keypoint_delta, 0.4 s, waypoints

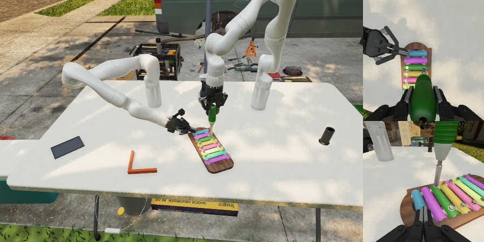R 30 746 857, 89 46 -1, -1 0 -100, 0. L 127 596 819, -1 100 0, 94 0 33, 36. Camera 790, -2 62 78, 100 3 0

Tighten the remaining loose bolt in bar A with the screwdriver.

R500505499499501500499501500 L500503501492499496510499503
